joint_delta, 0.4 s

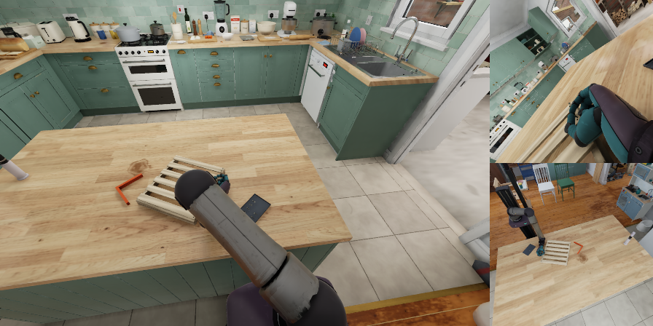R joints -42 73 -10 92 60 -69 76, 653 203 57, 94 33 -12, 34 -94 2, 0, tips 17 37 106, 19 53 108, 6 44 69, -10 41 62, -21 40 55. Torso joints 640. Base. Camera 23 145 767, 70 -9 -71, -13 -99 0

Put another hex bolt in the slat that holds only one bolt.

R500501500499500500500500t500501499i500499499m500500500r500500500l500500500
